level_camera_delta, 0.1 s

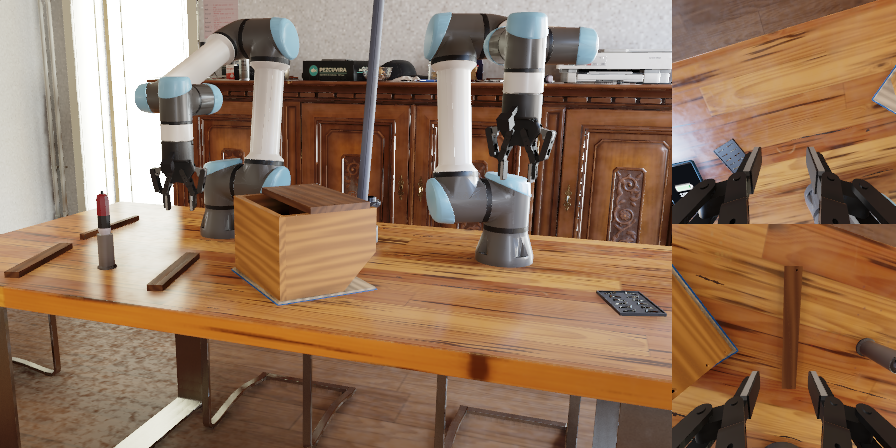R -379 313 1638, 0 100 0, -100 0 8, 53. L 361 189 1345, 0 100 0, -82 0 57, 49. Camera 491, 0 22 98, 100 0 0

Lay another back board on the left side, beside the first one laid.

R485514502500503500500 L500500500500500500500
